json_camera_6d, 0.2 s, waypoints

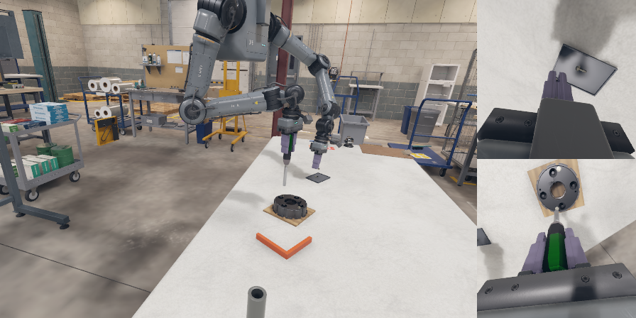R 191 -38 1006, -3 94 34, -76 21 -62, 28. L 392 37 1325, -17 97 18, 61 -4 79, 4. Base. Camera 549, 4 -94 -34
{"right": {"position": [0.191, -0.038, 1.006], "rotation": [0.651, 0.277, -0.707, -0.759, 0.206, -0.618], "gripper": 0.028}, "left": {"position": [0.392, 0.037, 1.325], "rotation": [-0.771, -0.240, 0.590, 0.615, -0.038, 0.788], "gripper": 0.004}, "base": [0.000, 0.000, 0.000]}

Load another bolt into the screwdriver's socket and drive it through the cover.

{"right": {"position": [0.190, -0.038, 1.009], "rotation": [0.677, 0.221, -0.702, -0.735, 0.237, -0.635], "gripper": 0.000}, "left": {"position": [0.386, 0.038, 1.324], "rotation": [-0.743, -0.223, 0.631, 0.648, -0.006, 0.762], "gripper": 0.000}, "base": [0.000, 0.000, 0.000]}
